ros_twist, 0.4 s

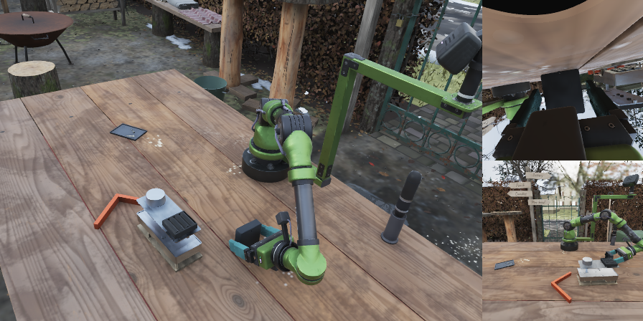R 283 258 42, -1 -92 -40, 100 -1 0, 90. Camera 759 763 756, -53 -63 -56, -79 60 7

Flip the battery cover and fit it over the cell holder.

twist: {linear: {x: -0.002, y: 0.005, z: 0.002}, angular: {x: -0.20, y: 0.01, z: 0.02}}
gripper: {position: 0.090}
